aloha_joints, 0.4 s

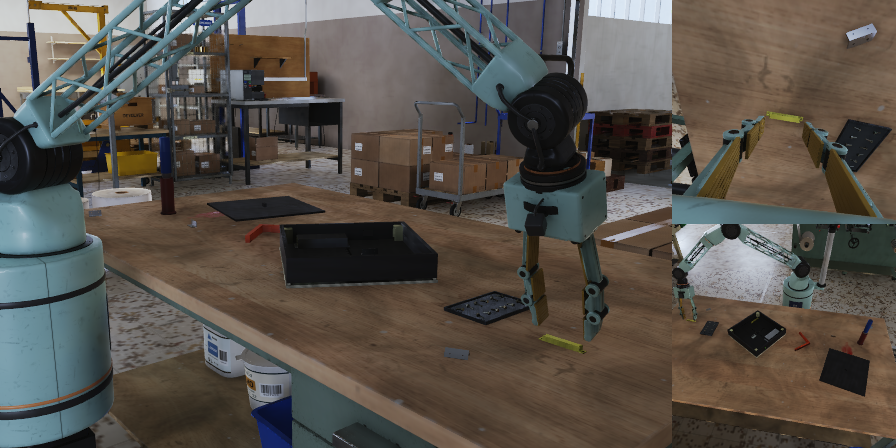R joints 61 52 78 24 45 98, 585 -801 50, 31 3 -95, -8 100 1, 74. Torso joints 5. Base. Camera -323 -1336 419, 62 75 -22, 77 -64 0
[1.065, 0.905, 1.361, 0.417, 0.792, 1.719, 0.42, 0.005, 0.000, 0.000, 0.000]

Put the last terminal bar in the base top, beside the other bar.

[0.977, 0.950, 1.223, 0.053, 0.943, 2.058, 0.42, 0.005, 0.000, 0.000, 0.000]
